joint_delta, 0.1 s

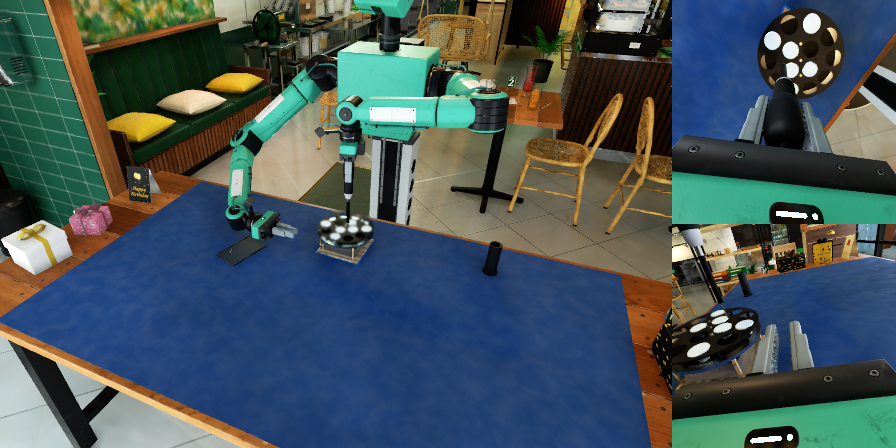R joints 40 39 -62 73 -26 62 -109, 597 -124 123, -1 100 -3, 100 1 0, 14. L joints 98 24 -97 114 -85 84 14, 472 23 301, 1 -1 -100, -97 -25 0, 35. Torso joints 695. Base. Camera 1598 478 915, -76 -34 -55, -40 91 0

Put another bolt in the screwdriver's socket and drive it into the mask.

R500500500500500500500499 L496502497505495498503465 B500500500
